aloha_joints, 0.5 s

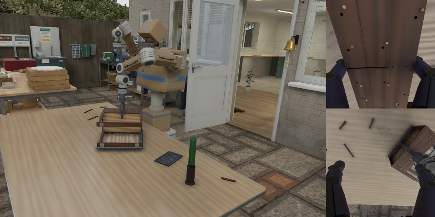R joints 142 -15 -109 66 -84 57 76, 347 -11 434, 0 0 -100, -1 100 0, 126, tips 0 -74 146, 0 74 147. L joints 104 15 -121 94 -61 10 47, 402 170 146, 0 0 -100, 53 85 0, 93, tips 0 54 148, 0 -56 148. Torso joints 536. Base. Camera 1138 1615 654, -57 -77 -28, -81 59 4
[1.814, 0.253, -2.112, 1.648, -1.072, 0.183, 0.824, 0.74, 0.000, 0.054, 0.148, 0.000, -0.056, 0.148, 2.473, -0.257, -1.896, 1.161, -1.467, 1.000, 1.319, 1.00, 0.000, -0.074, 0.146, 0.000, 0.074, 0.147, 0.536, 0.000, 0.000, 0.000]

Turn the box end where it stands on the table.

[1.856, 0.335, -2.169, 1.781, -1.039, 0.134, 0.564, 0.62, 0.000, 0.037, 0.148, 0.000, -0.020, 0.146, 2.460, -0.248, -1.882, 1.177, -1.464, 0.980, 1.336, 1.00, 0.000, -0.074, 0.146, 0.000, 0.074, 0.147, 0.539, 0.000, 0.000, 0.000]
